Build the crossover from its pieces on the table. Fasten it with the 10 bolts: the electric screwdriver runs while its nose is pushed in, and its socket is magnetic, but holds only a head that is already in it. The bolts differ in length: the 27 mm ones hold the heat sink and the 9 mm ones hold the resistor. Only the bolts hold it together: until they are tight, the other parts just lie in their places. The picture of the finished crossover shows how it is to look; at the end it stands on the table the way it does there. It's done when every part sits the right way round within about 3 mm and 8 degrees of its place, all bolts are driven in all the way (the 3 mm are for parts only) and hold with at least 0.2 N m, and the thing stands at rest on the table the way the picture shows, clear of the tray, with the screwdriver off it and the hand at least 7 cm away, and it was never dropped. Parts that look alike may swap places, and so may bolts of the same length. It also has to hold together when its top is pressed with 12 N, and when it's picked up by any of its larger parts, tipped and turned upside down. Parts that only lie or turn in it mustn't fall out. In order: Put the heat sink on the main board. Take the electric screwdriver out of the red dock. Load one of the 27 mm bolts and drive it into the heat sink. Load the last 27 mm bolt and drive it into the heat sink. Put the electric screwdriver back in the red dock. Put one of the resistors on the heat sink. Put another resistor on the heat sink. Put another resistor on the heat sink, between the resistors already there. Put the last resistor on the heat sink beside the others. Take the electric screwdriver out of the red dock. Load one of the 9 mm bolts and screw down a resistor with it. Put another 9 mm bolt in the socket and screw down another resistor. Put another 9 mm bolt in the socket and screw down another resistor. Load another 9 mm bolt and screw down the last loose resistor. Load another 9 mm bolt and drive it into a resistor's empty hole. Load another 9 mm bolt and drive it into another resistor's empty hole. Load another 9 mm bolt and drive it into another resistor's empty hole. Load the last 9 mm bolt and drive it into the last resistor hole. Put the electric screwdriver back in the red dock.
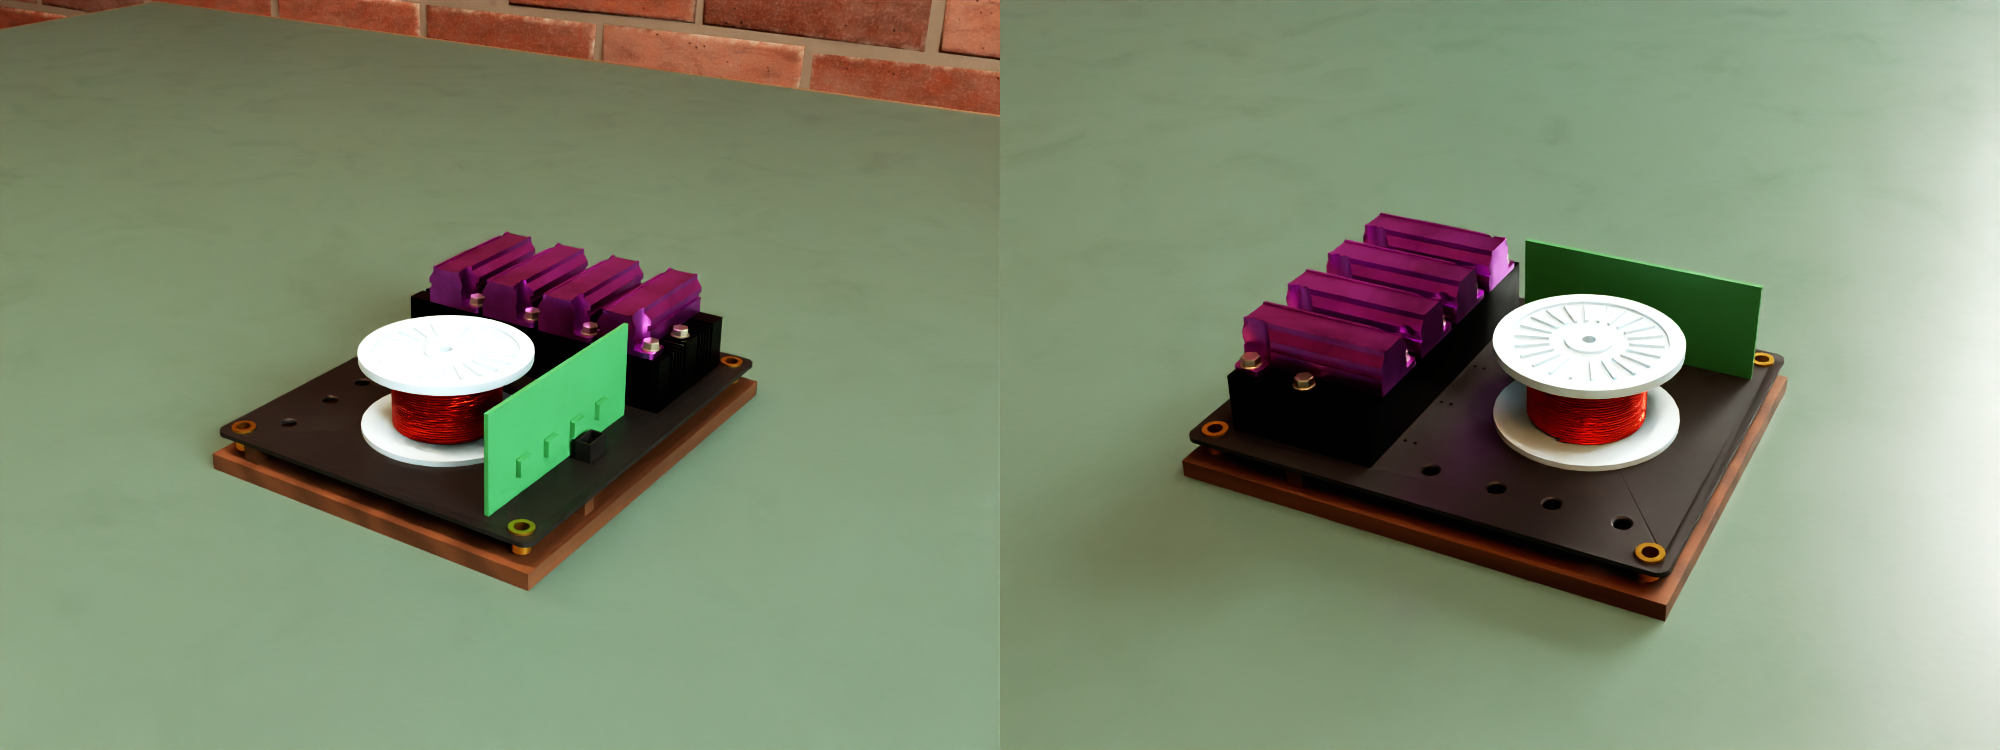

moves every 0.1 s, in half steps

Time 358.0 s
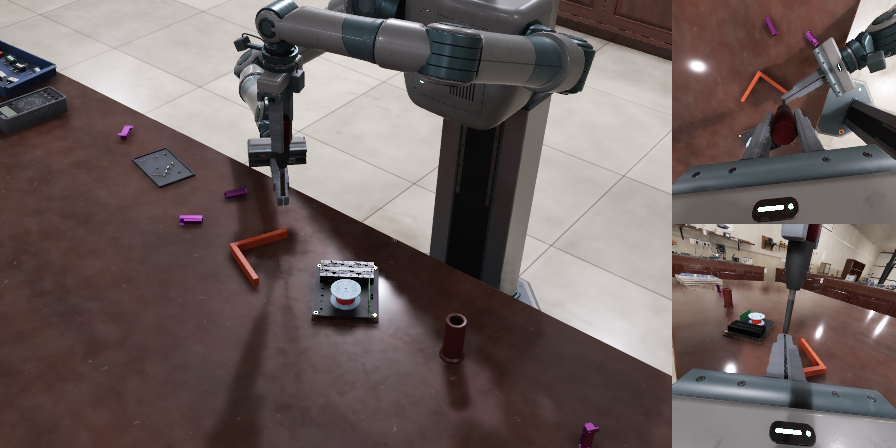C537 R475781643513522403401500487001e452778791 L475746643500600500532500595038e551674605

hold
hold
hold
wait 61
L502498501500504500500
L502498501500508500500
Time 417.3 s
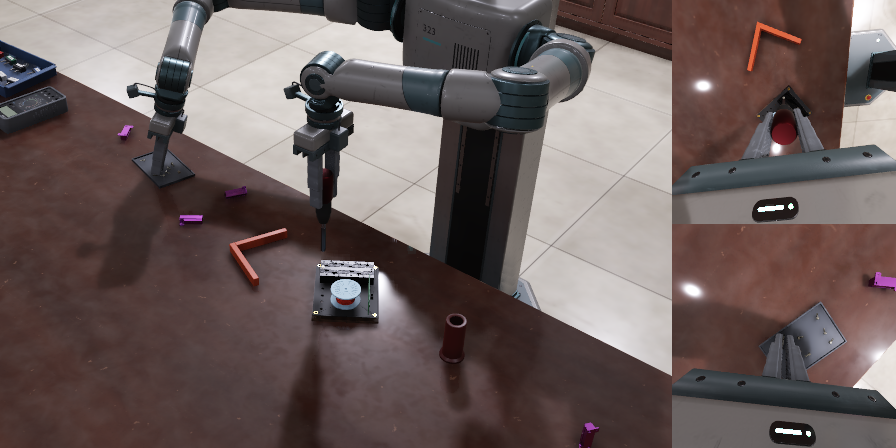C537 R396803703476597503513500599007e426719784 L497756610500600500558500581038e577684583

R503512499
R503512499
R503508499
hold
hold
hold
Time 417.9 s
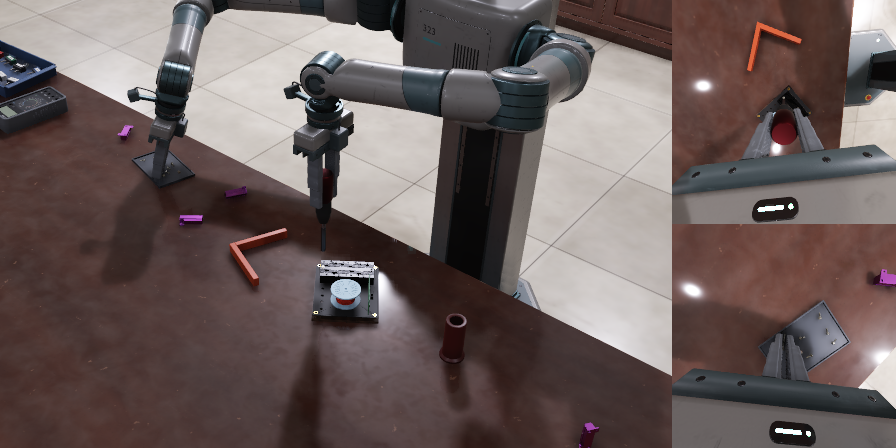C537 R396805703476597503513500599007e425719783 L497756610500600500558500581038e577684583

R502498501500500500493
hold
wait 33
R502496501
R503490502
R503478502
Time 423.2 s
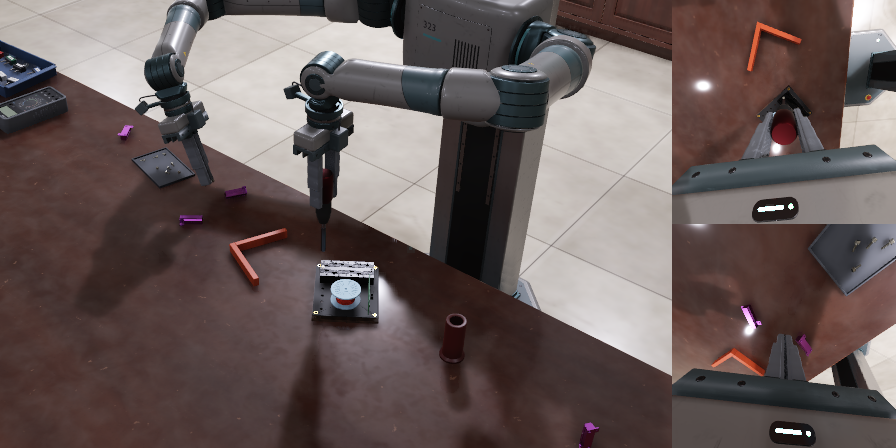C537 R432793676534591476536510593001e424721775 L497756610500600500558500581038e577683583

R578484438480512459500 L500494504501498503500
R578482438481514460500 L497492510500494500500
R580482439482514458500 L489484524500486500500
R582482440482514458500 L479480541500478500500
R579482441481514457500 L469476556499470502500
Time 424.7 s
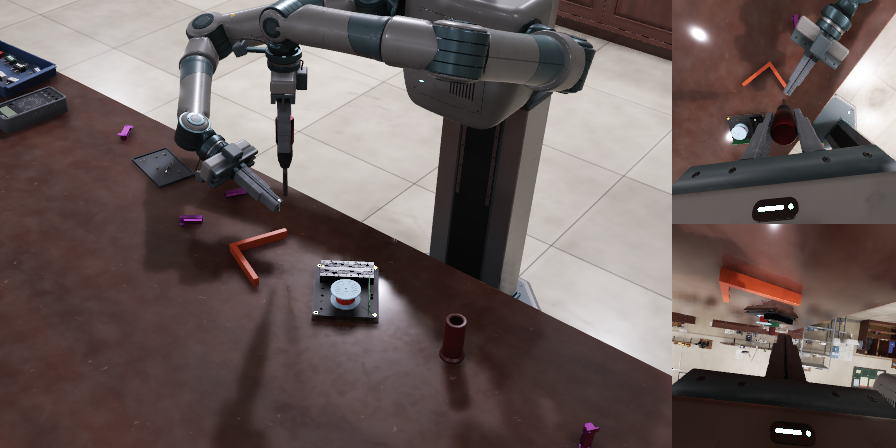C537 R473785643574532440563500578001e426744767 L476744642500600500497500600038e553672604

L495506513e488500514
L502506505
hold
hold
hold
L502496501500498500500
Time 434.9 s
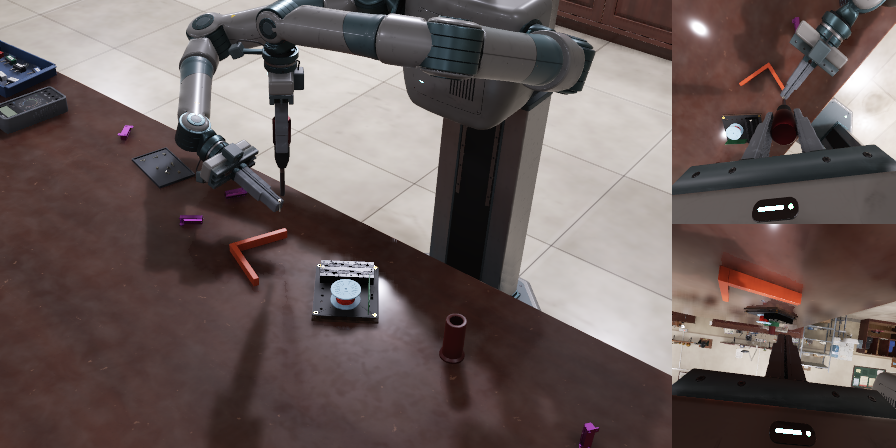C537 R473784643574532441563500578001e426744767 L475746644500600500493500600038e551672606

R511484501500496500500
R512484502500496500500
R510484503e496490491
R508488502
R503490502
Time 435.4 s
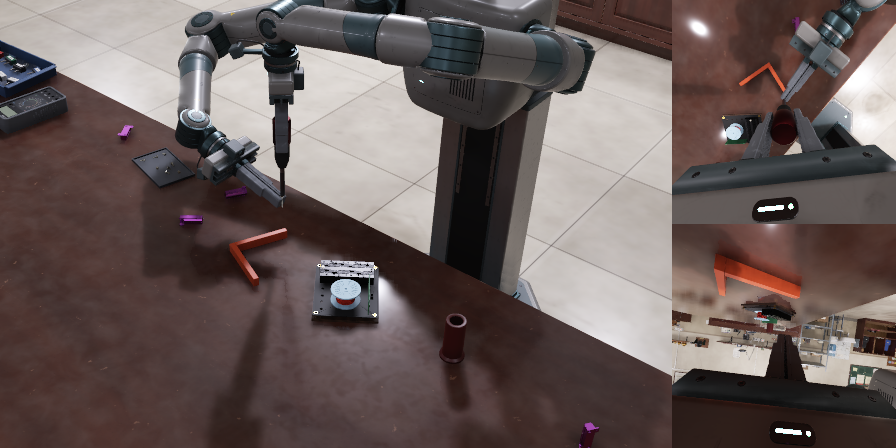C537 R475782644575531442561500579001e426742766 L475746643500600500493500600038e551672606

R503492502
R502492501
R503490499
hold
hold
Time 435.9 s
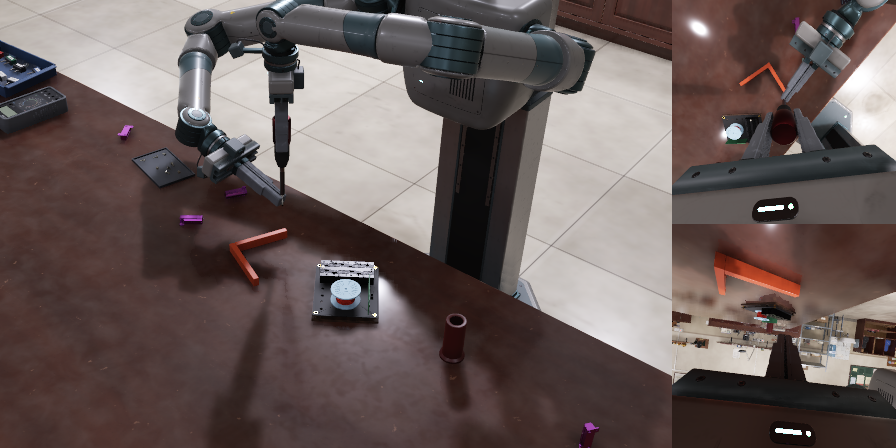C537 R475781644575532442561500579001e426742766 L475745643500600500493500600038e551671606

R503496499
R503498499
hold
hold
hold
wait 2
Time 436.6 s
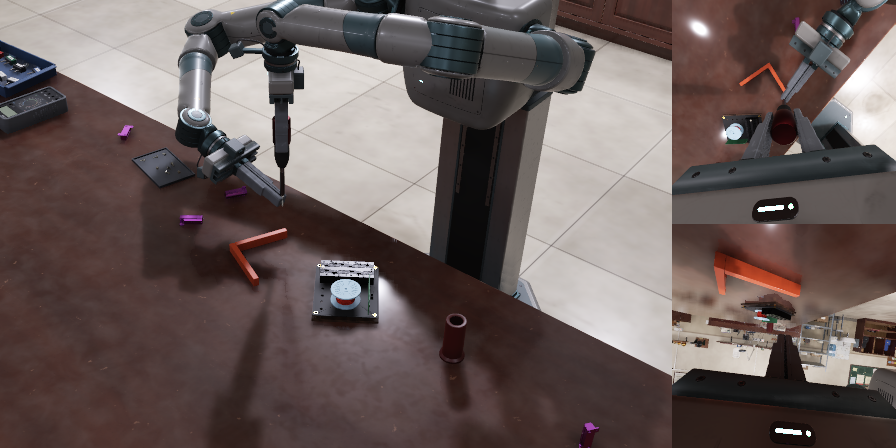C537 R475781643575532442561500579001e426742766 L475746644500600500493500600038e551671606

hold
hold
hold
L504496500
hold
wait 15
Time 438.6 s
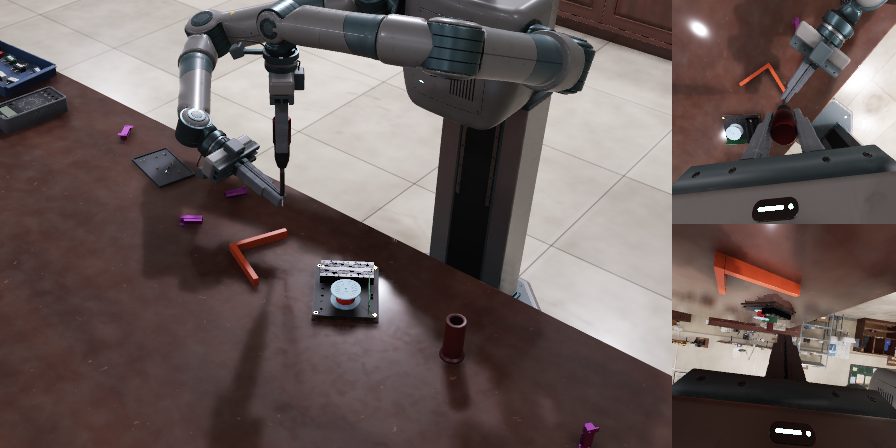C537 R475781643575531442561500579001e426742766 L475746643499600500493500600038e552672606

R502498501499498502516
hold
hold
R504498500500500500500
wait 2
R502498501
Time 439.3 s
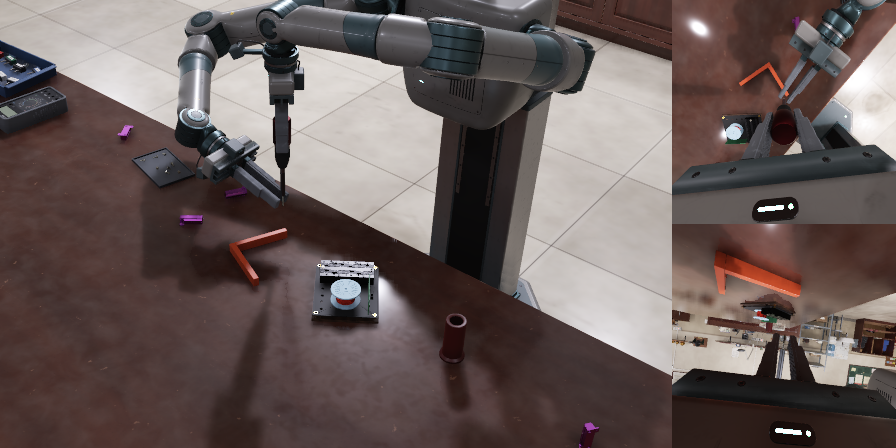C537 R475781643576531443560500580017e426742766 L475746643500600500493500600038e551672606

R498498503 L506496497
R493498508 L514494492
R492498507502500501500 L527494481
R493498501503498504500 L545494468
R505498480505496507500 L567498450
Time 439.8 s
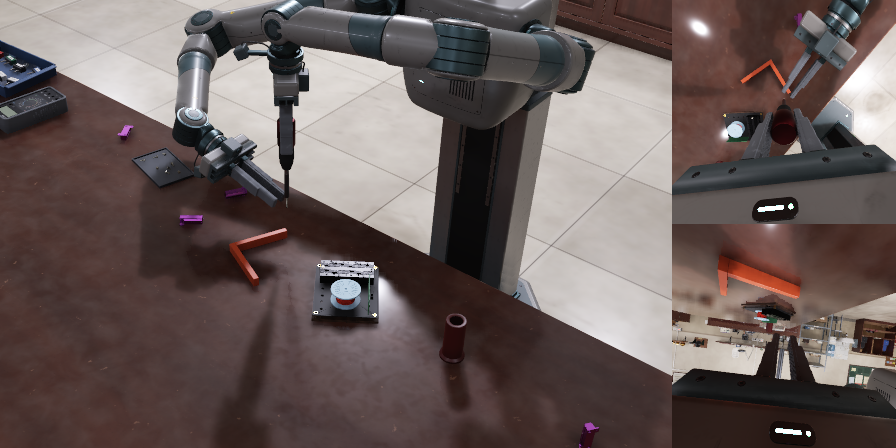C537 R473781644575532443560500580017e426741766 L478746641500600500493500600038e555671603

R521500454506492510500 L586502433
R543500428508490514500 L597508422
R557502406511488518500 L603514418
R568502396512488520500e497476358 L607518420
R572502393512488520500 L609518424e607512441
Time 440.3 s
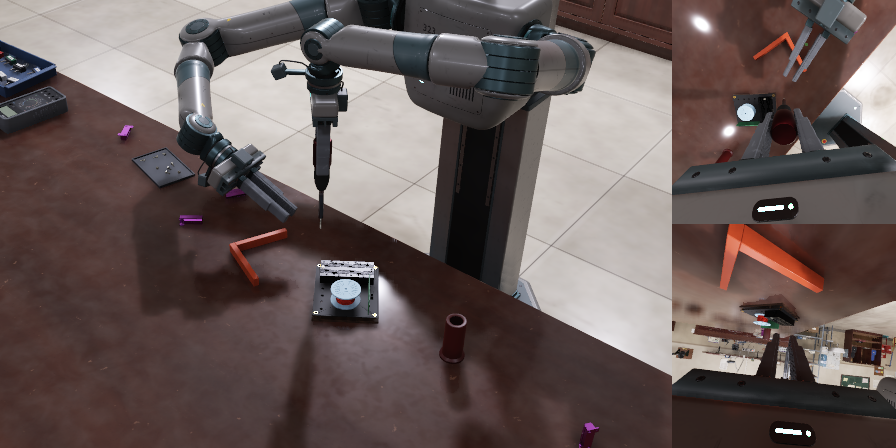C537 R481782629576543451554501584017e424739747 L498748625499600500493500600038e575672588

R575500395512488520500 L608516426
R575500395512488520500 L605516428
R576498394512488520500 L592520439
R574496393510488519500 L576524451
R569500401508488518500e551464357 L551528467
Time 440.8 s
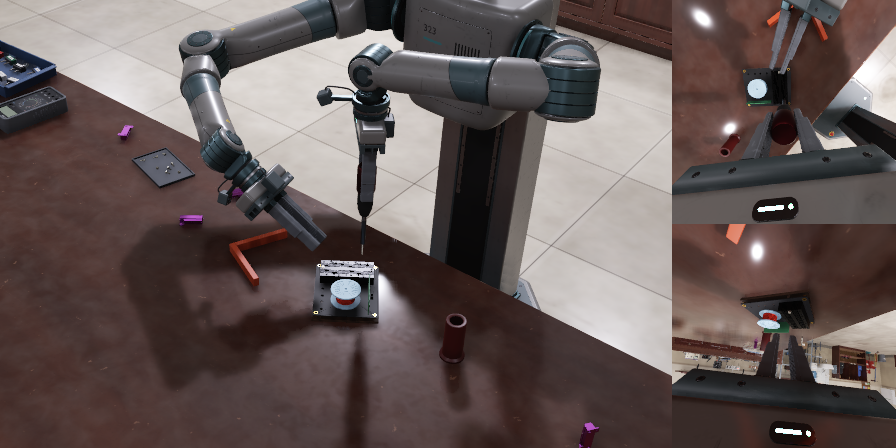C537 R497782606573557463545500589017e430732714 L518753610499600500493500600038e597676578

R562504414507490516500 L530528483e525518489
R552516435505494512500 L513524493
R544524454503498506500 L504516500
R535532474503500504500 L501508503
R529530484
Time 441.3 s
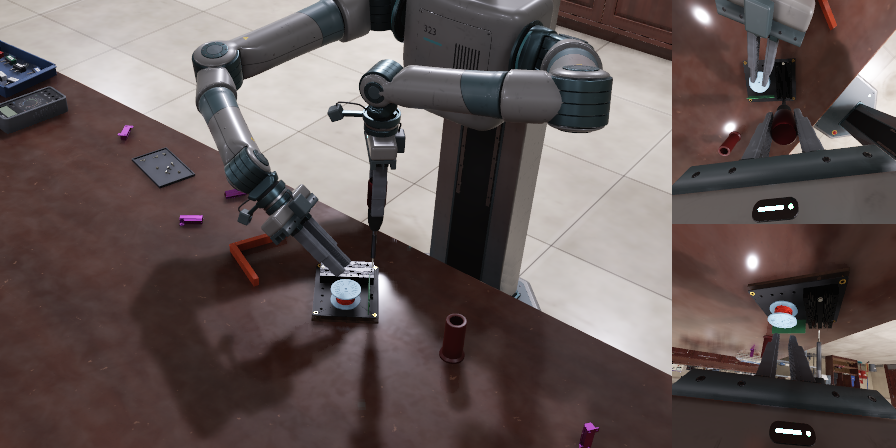C537 R508786592570564469541500591017e439729695 L522759608500600500493500600038e600679577

R521526491499500502500
R516518495
hold
hold
hold
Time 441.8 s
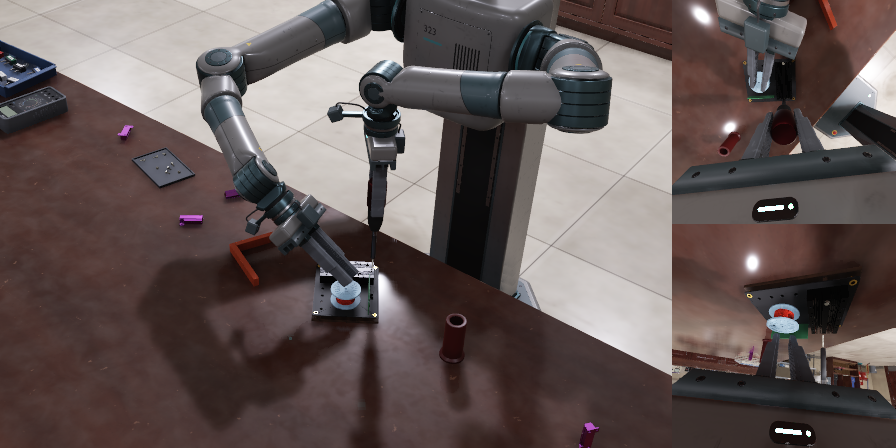C537 R511790591570564469541500591017e441731693 L522759608500600500493500600038e600679577

R501498503
hold
hold
hold
hold
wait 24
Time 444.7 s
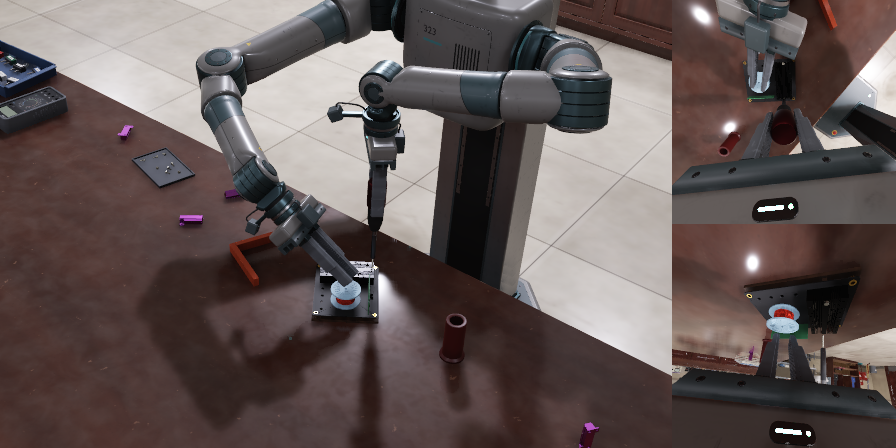C537 R511790591570564469541500591017e441731693 L522759608500600500493500600038e600679577

hold
hold
hold
hold
hold
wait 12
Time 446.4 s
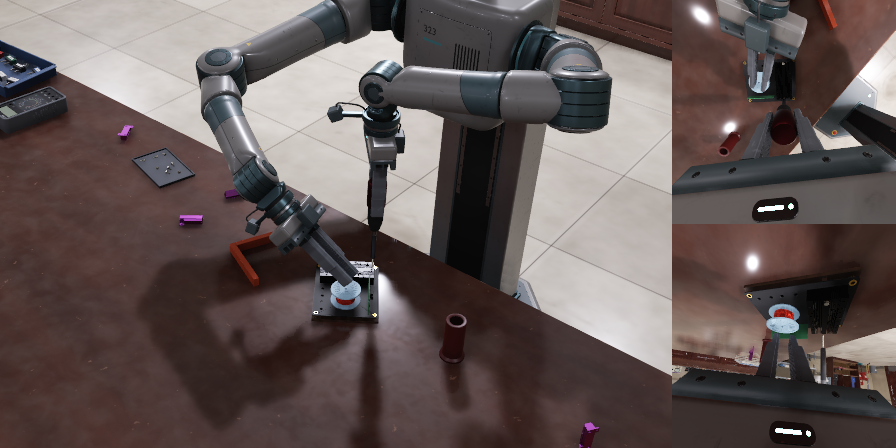C537 R511790591570564469541500591017e441731693 L522759608500600500493500600038e600679577

hold
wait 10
R501500503 L501500503
R501504503 L500502504
R501508503 L500504504
R498510503 L501502503
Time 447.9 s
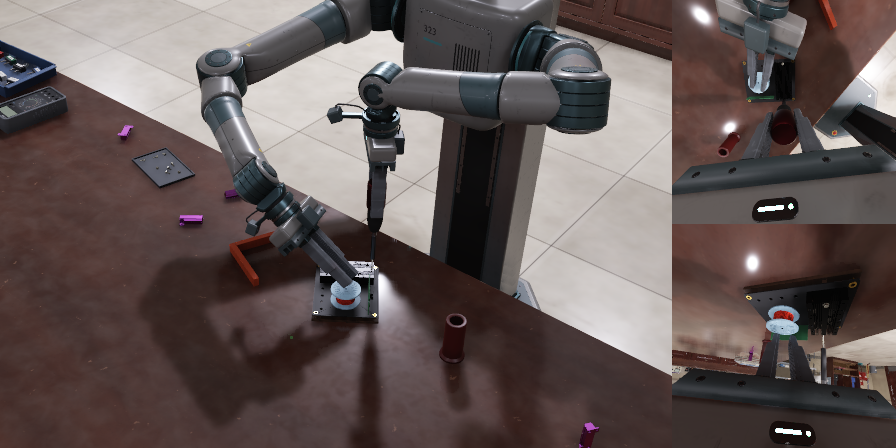C537 R511791591570564469541500591017e441732693 L522760608500600500493500600038e600679577

R500510504 L501502503
R501508503
hold
R500504500 L501498503
hold
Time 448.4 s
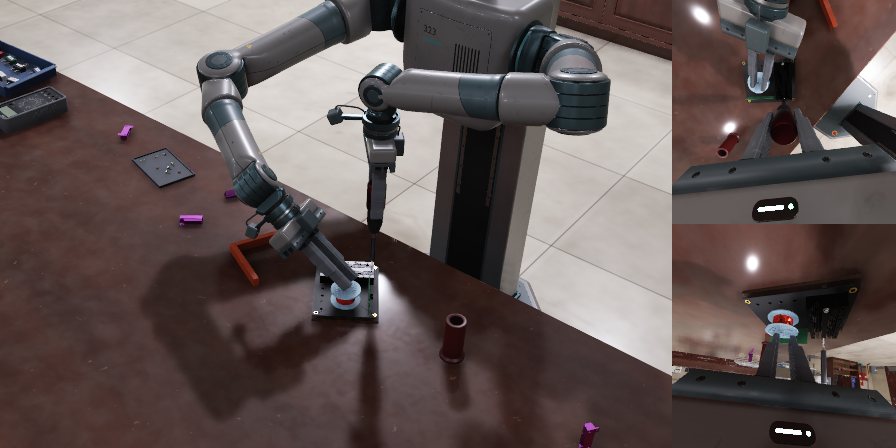C537 R511793591570564469541500591017e441733693 L522760608500600500493500600038e600680577

R499504502 L501500503
R501502503
R501504503
hold
R501504503
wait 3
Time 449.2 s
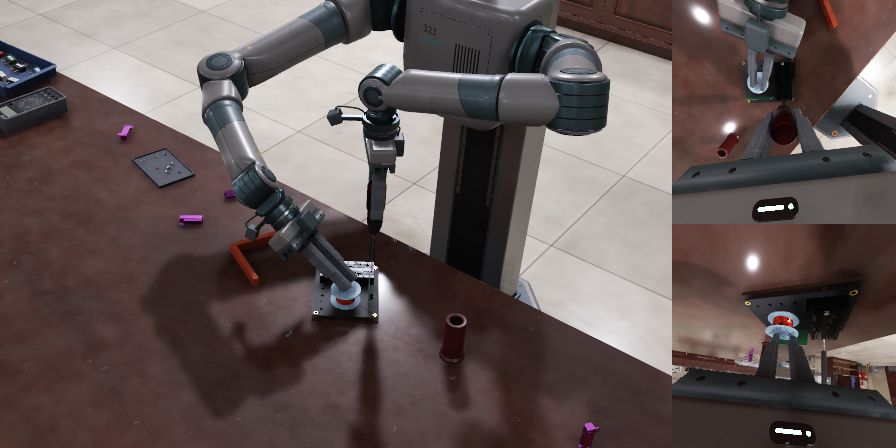C537 R511794591570564469541500591017e441734693 L522761608500600500493500600038e600680577

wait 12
L502500501
L502504501
L502514501
L500520500
L499526502
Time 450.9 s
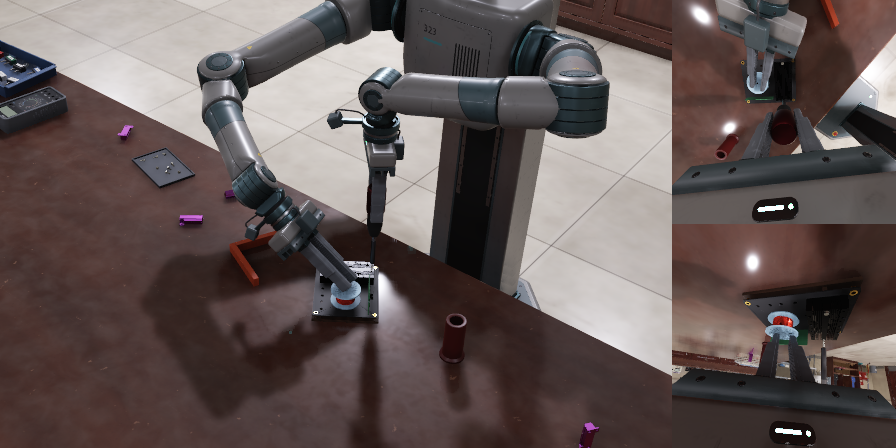C537 R511794591570564469541500591017e441734693 L522763608500600500493500600038e600681576

L501526503
L501522503
L502516501
hold
L502510501
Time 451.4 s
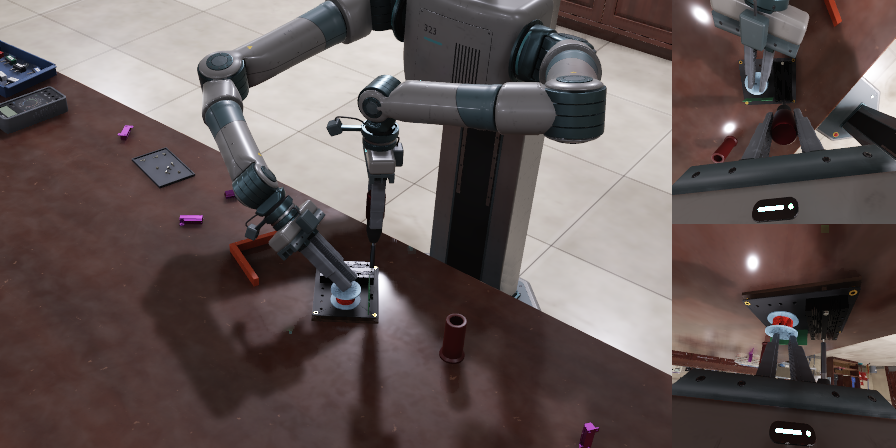C537 R511794591570564469541500591017e441734693 L522766608500600500493500600038e599683576

hold
L502512501
hold
hold
hold
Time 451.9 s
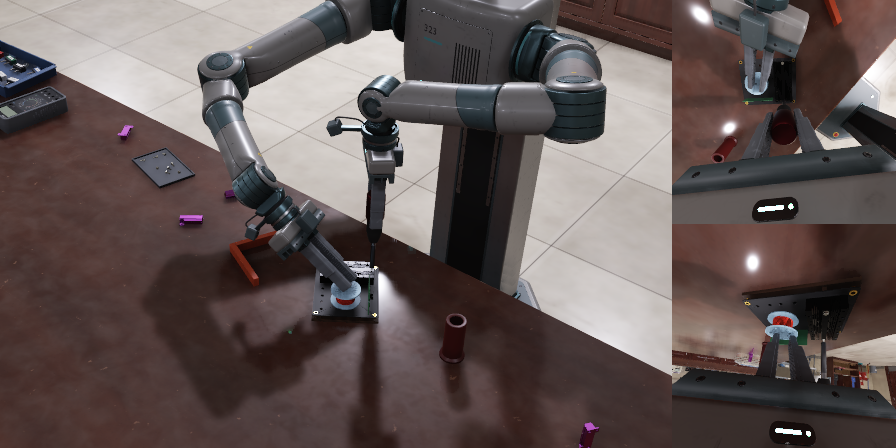C537 R511794591570564469541500591017e441734693 L522766608500600500493500600038e599684576

hold
hold
hold
hold
L500510500
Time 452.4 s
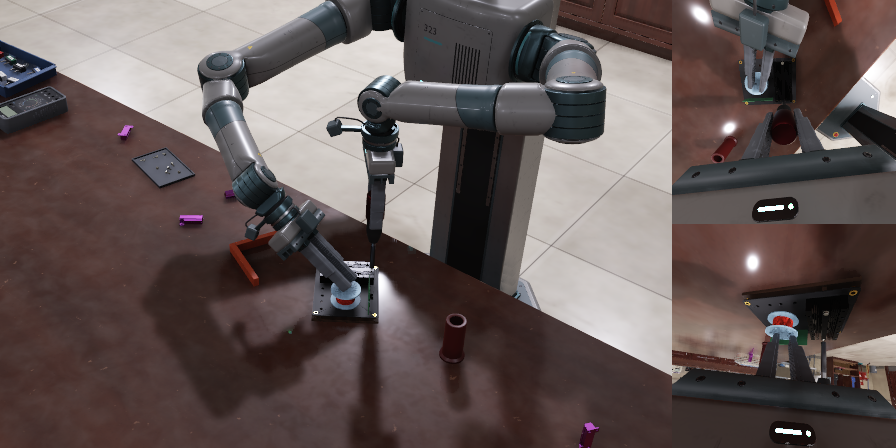C537 R511794591570564469541500591017e441734693 L522767608500600500493500600038e599684576

hold
hold
L502510501
hold
L502510501
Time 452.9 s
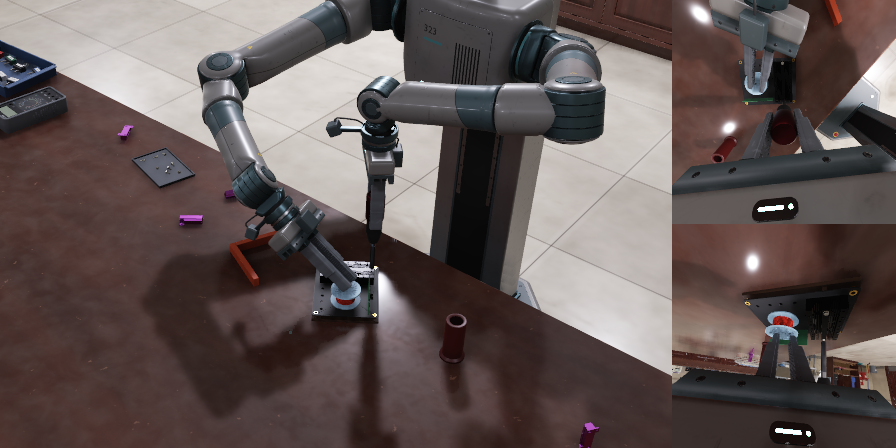C537 R511794591570564469541500591017e441734693 L522767608500600500493500600038e599684576

L502510501
hold
L501510503
hold
hold
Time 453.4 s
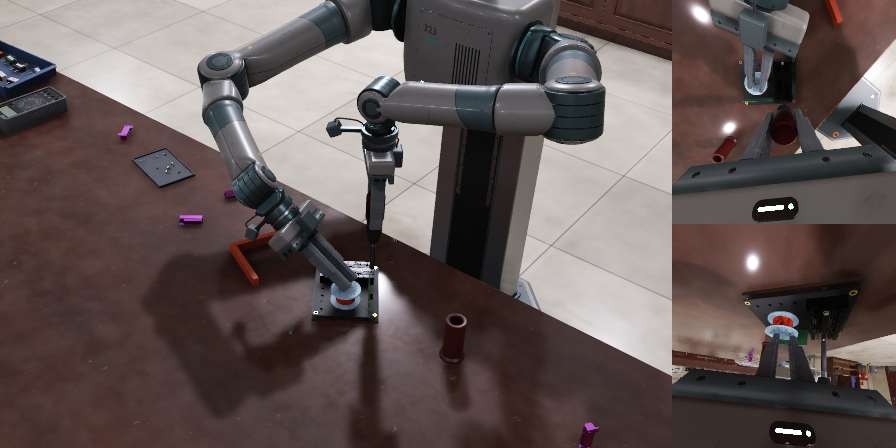C537 R511794591570564469541500591017e441734693 L522767608500600500493500600038e598684576

L502510501
hold
hold
L502510501
hold
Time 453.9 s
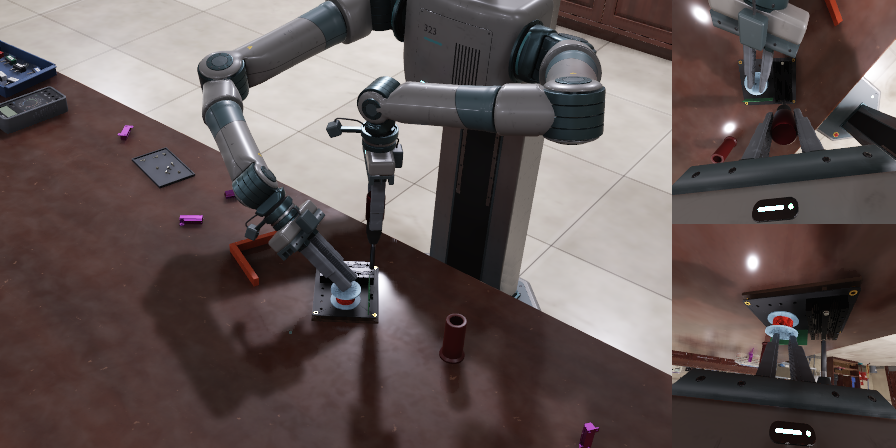C537 R511794591570564469541500591017e441734693 L522767608500600500493500600038e599684576

L502510501
hold
hold
L502510501
hold
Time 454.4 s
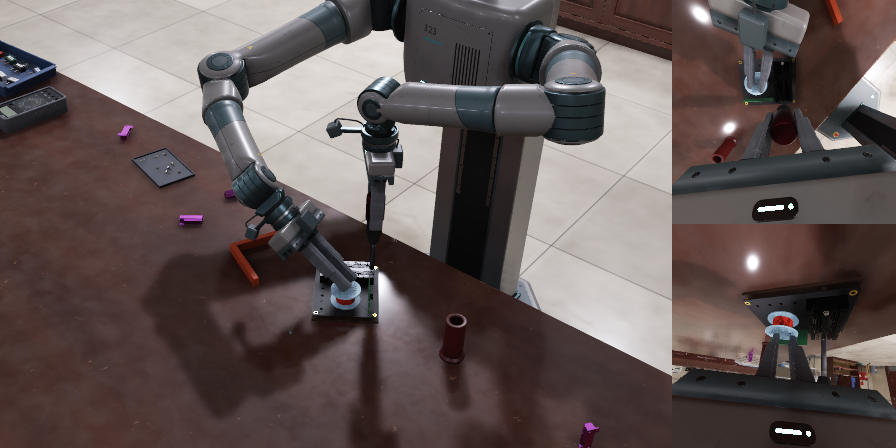C537 R511794591570564469541500591017e441734693 L522767608500600500493500600038e599684576

hold
L502510501
hold
hold
hold
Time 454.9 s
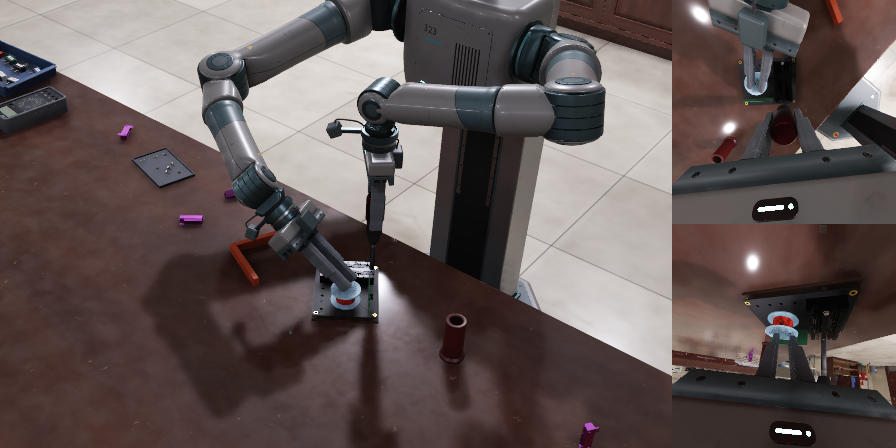C537 R511794591570564469541500591017e441734693 L522768608500600500493500600038e599684575

hold
hold
hold
L502510501
hold
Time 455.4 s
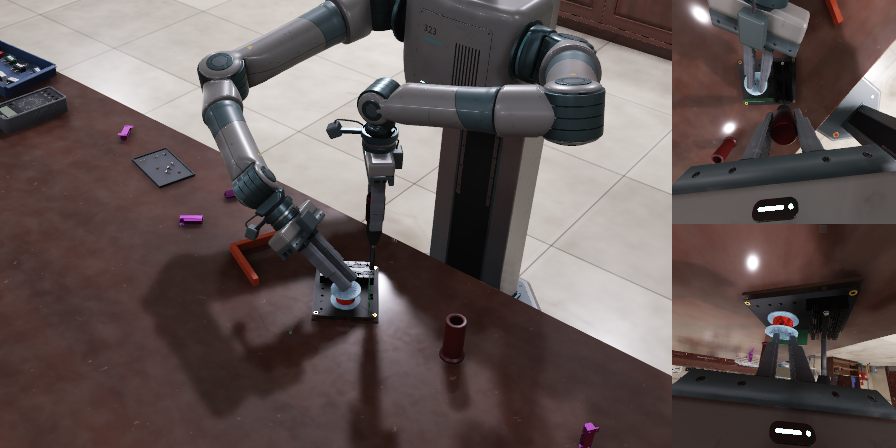C537 R511794591570564469541500591017e441734693 L522768608500600500493500600038e599684575

hold
hold
hold
L502510501
hold
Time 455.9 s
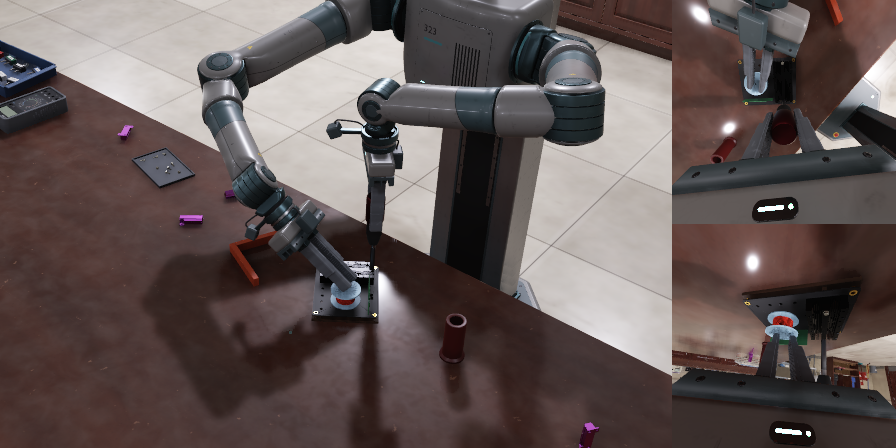C537 R511794591570564469541500591017e441734693 L522768608500600500493500600038e599684575

hold
hold
hold
hold
hold
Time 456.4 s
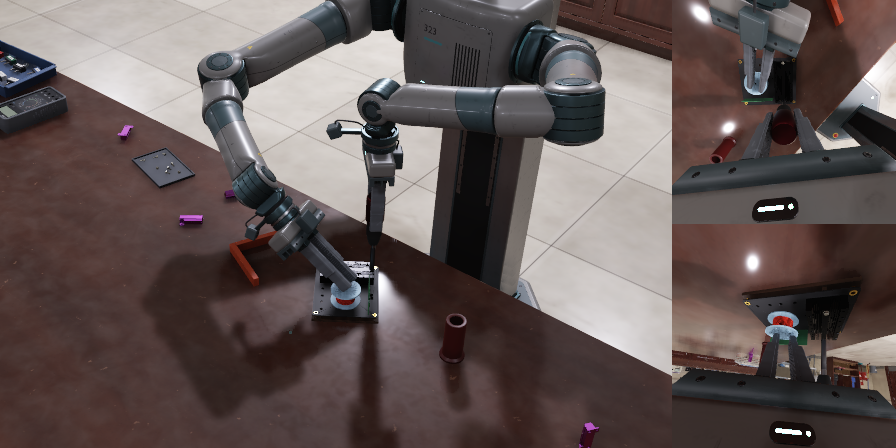C537 R511794591570564469541500591017e441734693 L522768608500600500492500600038e599684575

hold
hold
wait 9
L502508501499496502500
L502508501499490502500
L502500501499488502500
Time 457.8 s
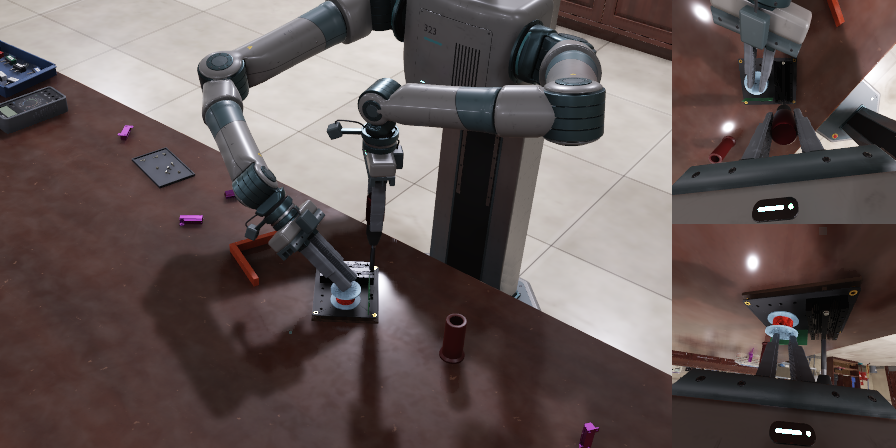C537 R511794591570564469541500591017e441734693 L522768608499600500490500599038e599684575

L502486501
L501468503e502480505
L501452503
L501438503
L501438503
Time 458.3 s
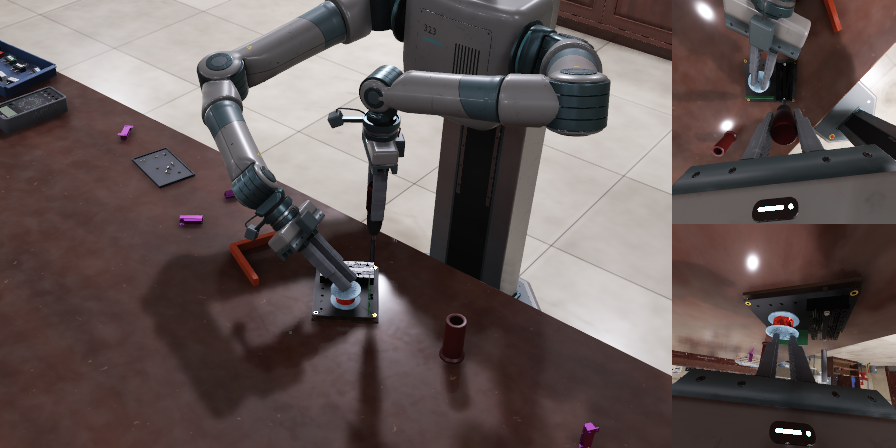C537 R511794591570564469541500591017e441734693 L522760608499600500487500599038e600680576

L501452503
hold
hold
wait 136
L502496501
R500498504 L507494492500498500500
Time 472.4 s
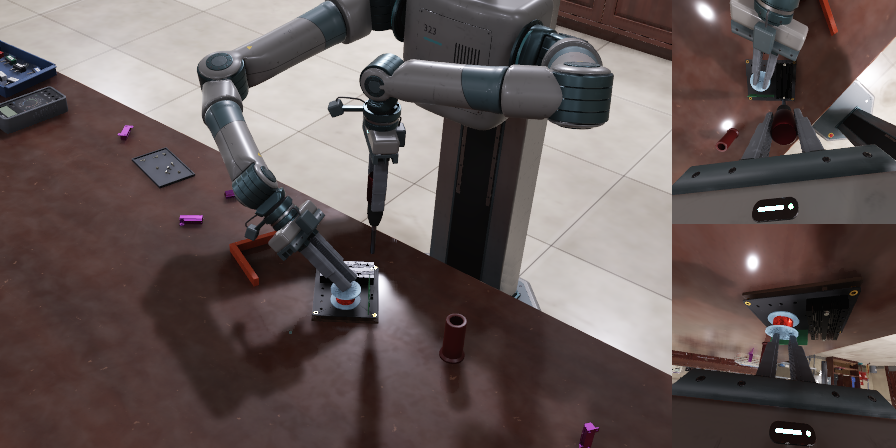C537 R511794591570564469541500591017e441734693 L522756608499600500487500599038e601677577

R497490505 L515492481500494500500
R492476507 L530486459500488500500
R485460510 L546482439500482500500e558500491
R471450518503504502500 L561478417500476500500
R459452528507508504500 L570476404500472500500
